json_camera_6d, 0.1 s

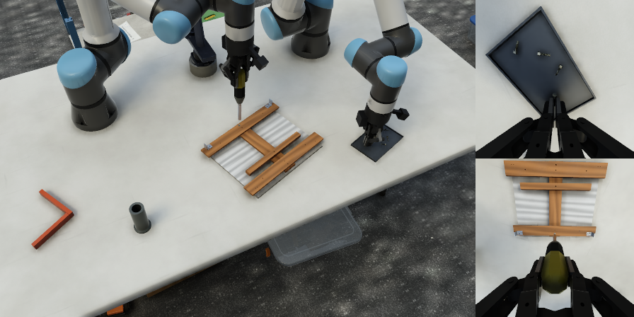R 6 -233 1262, 0 62 79, -72 55 -43, 32. L 405 -59 1369, 1 62 78, 15 78 -61, 2. Camera 1073, -1 -62 -78
{"right": {"position": [0.006, -0.233, 1.262], "rotation": [0.696, 0.563, -0.446, -0.718, 0.548, -0.429], "gripper": 0.032}, "left": {"position": [0.405, -0.059, 1.369], "rotation": [0.989, -0.122, 0.086, 0.149, 0.775, -0.614], "gripper": 0.002}}

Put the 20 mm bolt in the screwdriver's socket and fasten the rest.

{"right": {"position": [0.018, -0.227, 1.244], "rotation": [0.696, 0.596, -0.401, -0.718, 0.566, -0.405], "gripper": 0.022}, "left": {"position": [0.398, -0.073, 1.362], "rotation": [0.993, -0.105, 0.053, 0.115, 0.767, -0.632], "gripper": 0.000}}
